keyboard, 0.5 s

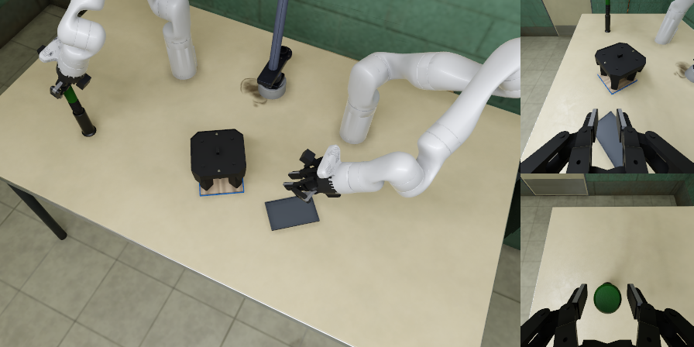R -569 1004 911, -48 84 23, 43 0 90, 57. L 94 1002 589, -69 64 33, 43 0 90, 27. Camera 1987, 0 85 52, 100 -1 0

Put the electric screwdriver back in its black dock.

R> d7 r12 s3 L> z25
